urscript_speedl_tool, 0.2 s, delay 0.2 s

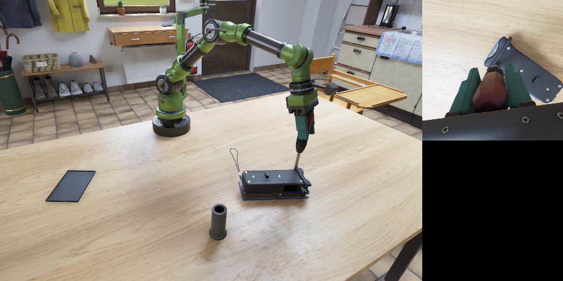R 294 379 689, 23 95 -20, -66 0 -76, 34. Camera 584, 2 52 86, 100 -3 0

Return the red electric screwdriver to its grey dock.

speedl(in_tool([0.034, 0.004, -0.114, 0.02, 0.01, -0.01]), a=5)
rq_move(254)
